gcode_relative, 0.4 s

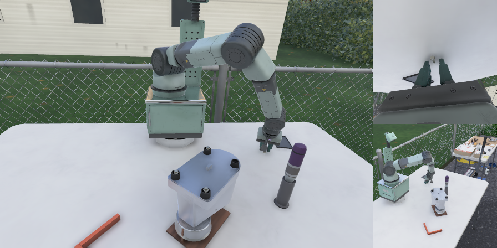R 136 415 22, -42 19 -88, -42 -91 0, 24. Camera 923 -43 551, -89 10 -45, 9 100 4

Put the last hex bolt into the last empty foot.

G91 G1 X10.6 Y-3.9 Z10.9 A6.0 B12.9 C0.8 S23.8
